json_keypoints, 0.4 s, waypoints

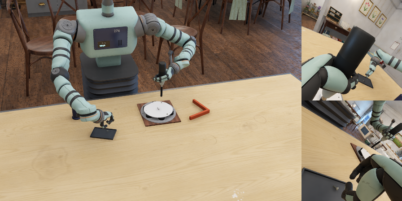R 529 -102 40, -13 17 -98, -59 78 21, 2, tips 15 28 90, 15 50 92, 5 36 62. L 367 180 181, -8 -97 -24, -100 6 5, 0, tips 16 -43 100, 18 -51 104, 4 -38 102. Base. Camera 1896 -301 1050, -81 25 -53, 28 96 2
{"right": {"points": [544.0, -121.8, 156.8, 535.3, -110.3, 37.2, 522.3, -92.9, 41.9], "thumb": [14.6, 28.5, 90.4], "index": [15.0, 50.4, 91.7], "middle": [4.8, 36.2, 62.2]}, "left": {"points": [376.4, 296.3, 209.4, 357.4, 180.8, 181.1, 377.3, 179.5, 180.0], "thumb": [16.2, -43.4, 100.1], "index": [18.4, -50.7, 104.2], "middle": [4.1, -37.7, 101.7]}, "base": [0.0, 0.0, 0.000]}

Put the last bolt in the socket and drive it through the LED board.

{"right": {"points": [543.9, -121.8, 156.9, 535.2, -110.4, 37.3, 522.1, -92.9, 42.0], "thumb": [14.8, 28.9, 90.5], "index": [14.9, 50.0, 91.7], "middle": [4.7, 36.5, 62.3]}, "left": {"points": [376.2, 296.4, 210.5, 357.3, 181.1, 181.7, 377.2, 179.8, 180.6], "thumb": [17.2, -51.4, 97.1], "index": [18.0, -43.8, 102.1], "middle": [4.3, -34.8, 99.8]}, "base": [0.0, -0.2, 0.000]}
